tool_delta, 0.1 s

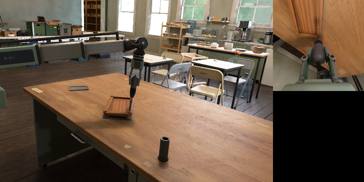R 8 361 1271, -10 98 -16, 99 11 4, 34. Base. Camera 578, 2 31 95, 100 -6 0

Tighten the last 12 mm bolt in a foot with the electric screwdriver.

R500500501500500500490
